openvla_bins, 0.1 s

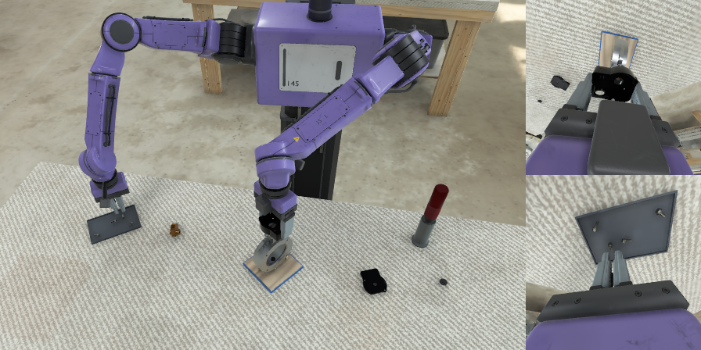R -438 98 1272, 1 66 75, -92 30 -25, 9. L 30 116 1010, 3 69 72, -65 -54 54, 68. Camera 1008, -3 -70 -72

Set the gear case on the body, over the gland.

128 128 128 128 128 128 26 128 129 129 128 128 128 158
